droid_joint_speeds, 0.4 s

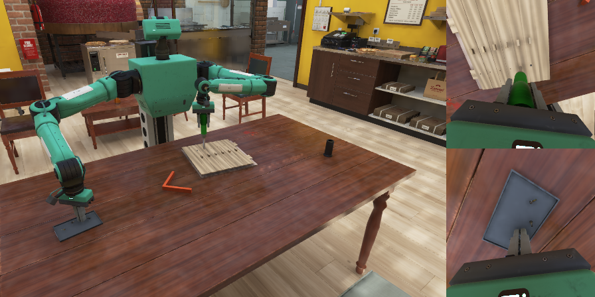R joints 74 70 -89 74 -92 75 -130, 583 -610 15, 0 0 -100, -71 -70 0, 2. L joints 85 29 -83 133 90 -96 73, 361 63 164, 0 0 -100, -51 -86 0, 37. Torso joints 560. Base. Camera 1598 -677 747, -73 51 -45, 57 82 1

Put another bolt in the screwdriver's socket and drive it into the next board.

[0.00, 0.00, 0.00, -0.01, 0.00, 0.00, -0.01, 1.00, 0.00, -0.01, -0.01, 0.00, -0.01, 0.00, 0.00, 1.00, 0.000, 0.000, 0.000, 0.000]
